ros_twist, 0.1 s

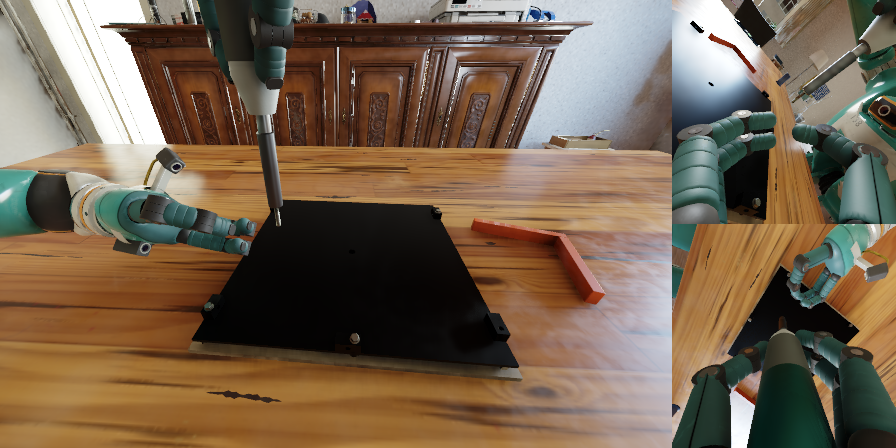R 389 33 1008, 3 1 -100, 87 50 3, 23, tips 0 -22 145, 12 19 146, -12 18 146. L 398 77 862, -30 -95 -3, -66 18 73, 14, tips 0 16 130, 12 -15 131, -12 -15 130. Base. Camera 194 -6 1002, 84 -6 -54, -7 -100 0

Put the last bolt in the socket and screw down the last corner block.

right_twist: {linear: {x: 0.000, y: 0.000, z: 0.000}, angular: {x: 0.00, y: 0.00, z: 0.00}}
right_gripper: {position: 0.008}
right_thumb: {thumb_x: 0.000, thumb_y: 0.000, thumb_z: 0.000}
right_index: {index_x: 0.000, index_y: 0.000, index_z: 0.000}
right_middle: {middle_x: 0.000, middle_y: 0.000, middle_z: 0.000}
left_twist: {linear: {x: 0.000, y: 0.000, z: 0.000}, angular: {x: 0.00, y: 0.00, z: 0.00}}
left_gripper: {position: 0.014}
left_thumb: {thumb_x: 0.000, thumb_y: 0.000, thumb_z: 0.000}
left_index: {index_x: 0.000, index_y: 0.000, index_z: 0.000}
left_middle: {middle_x: 0.000, middle_y: 0.000, middle_z: 0.000}
cmd_vel: {linear: {x: 0.000, y: 0.000}, angular: {z: -0.13}}
